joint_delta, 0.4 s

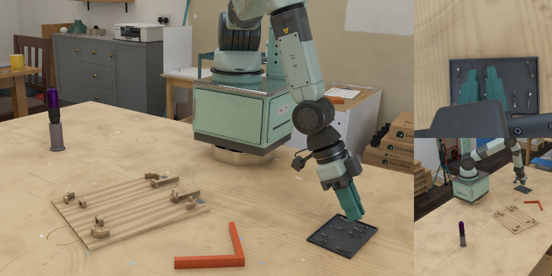R joints -38 58 18 109 -46 -9 1, 269 431 58, -2 50 -87, 100 3 -1, 12. Camera 1094 614 485, -78 -53 -33, -57 82 2

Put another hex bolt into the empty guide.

R463510454503539438495500
